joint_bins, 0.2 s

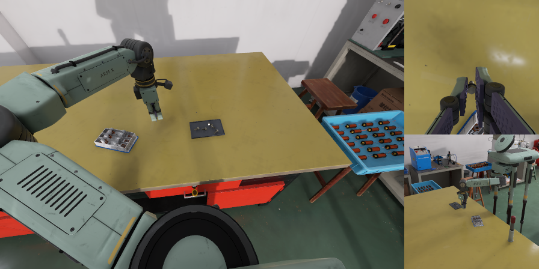R joints -65 110 92 98 -109 -85 -135, 724 125 93, 0 0 -100, -98 -21 0, 9. Torso joints 581. Base. Camera 232 -9 545, 63 -7 -77, -11 -99 0

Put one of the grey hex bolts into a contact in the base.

112 124 124 128 131 122 170 14 127 128 128 128
